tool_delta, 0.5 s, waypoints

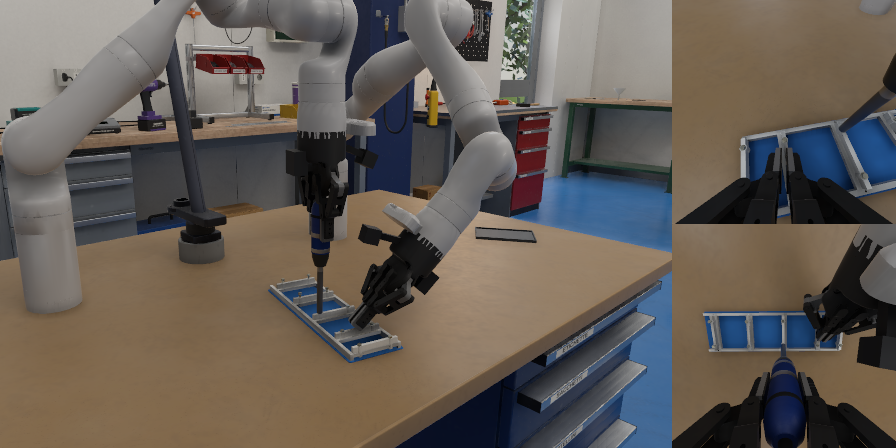R -21 233 858, 0 100 0, 47 0 -88, 31. L 47 362 802, -64 74 -21, -31 0 95, 4. Camera 408, 0 26 96, 100 -1 0

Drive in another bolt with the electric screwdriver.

R500497482499500501470 L497500503500500500503
